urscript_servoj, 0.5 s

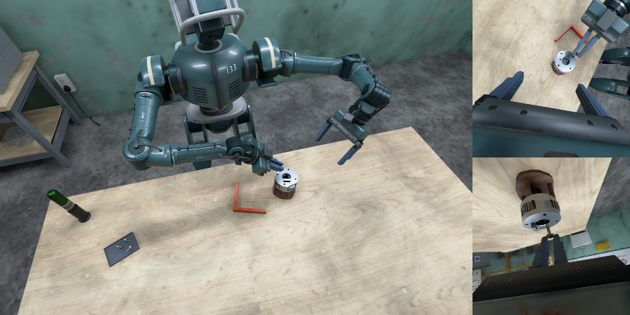R joints 82 14 -97 103 69 -33 -162, 395 174 154, 11 77 -63, -98 18 5, 10. L joints 74 74 -56 100 112 -89 -46, 443 321 269, 13 -48 -87, -97 -26 0, 104. Torso joints 352. Base. Camera 873 -53 907, -59 8 -80, 21 98 -5
servoj([1.4388, 0.2415, -1.6934, 1.7927, 1.2102, -0.5734, -2.8255]) # right
rq_move(231) # right
servoj([1.2979, 1.2921, -0.9808, 1.7540, 1.9468, -1.5501, -0.8071]) # left
rq_move(13) # left
set_torso([0.352])
set_base([0.000, 0.000, 0.0000])

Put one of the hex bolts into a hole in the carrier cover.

servoj([1.4164, 0.2307, -1.7170, 1.7772, 1.1654, -0.5413, -2.8644]) # right
rq_move(255) # right
